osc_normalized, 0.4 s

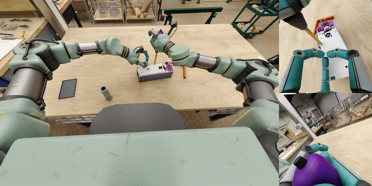R 644 -91 236, 86 50 -4, 20 -41 -89, 9, tips 0 0 136, -14 -8 56, 18 -12 84. L 556 -76 106, 11 -80 -59, -98 -19 7, 8, tips 0 12 133, 10 -6 132, -11 -6 133. Base. Camera 92 -4 537, 49 -2 -87, -5 -100 0

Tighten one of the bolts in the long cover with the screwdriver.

[-0.004, 0.002, -0.008, -0.004, -0.004, -0.002, 1.00, 0.000, 0.000, 0.000, 0.000, 0.000, 0.000, 0.000, 0.000, 0.000, 0.000, 0.000, 0.000, 0.000, 0.000, 0.000, 0.89, 0.000, 0.000, 0.000, 0.000, 0.000, 0.000, 0.000, 0.000, 0.000, 0.000, 0.000, 0.000]
